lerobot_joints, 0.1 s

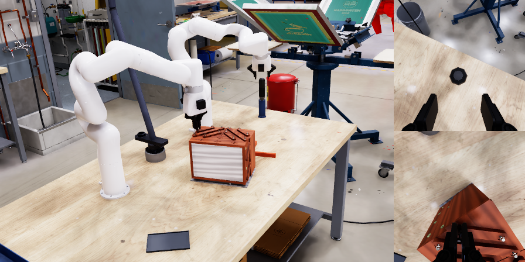R joints 76 -15 -17 131 -4 64 -98, 266 5 234, -1 0 -100, 34 94 0, 6. L joints -31 -29 -19 142 -43 61 -93, 219 688 270, -22 45 -87, 90 44 0, 62. Camera 1299 -1315 907, -57 73 -39, 80 59 -7
{"right_j1.pos": 76.2, "right_j2.pos": -15.1, "right_j3.pos": -16.8, "right_j4.pos": 130.8, "right_j5.pos": -4.0, "right_j6.pos": 64.0, "right_j7.pos": -98.1, "right_grip.pos": 6, "left_j1.pos": -31.0, "left_j2.pos": -29.3, "left_j3.pos": -18.9, "left_j4.pos": 141.8, "left_j5.pos": -43.2, "left_j6.pos": 61.2, "left_j7.pos": -92.8, "left_grip.pos": 70}

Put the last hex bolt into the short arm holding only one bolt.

{"right_j1.pos": 76.5, "right_j2.pos": -12.5, "right_j3.pos": -12.8, "right_j4.pos": 128.7, "right_j5.pos": -10.6, "right_j6.pos": 66.9, "right_j7.pos": -91.3, "right_grip.pos": 0, "left_j1.pos": -31.0, "left_j2.pos": -29.3, "left_j3.pos": -18.9, "left_j4.pos": 141.7, "left_j5.pos": -43.1, "left_j6.pos": 61.2, "left_j7.pos": -92.9, "left_grip.pos": 70}
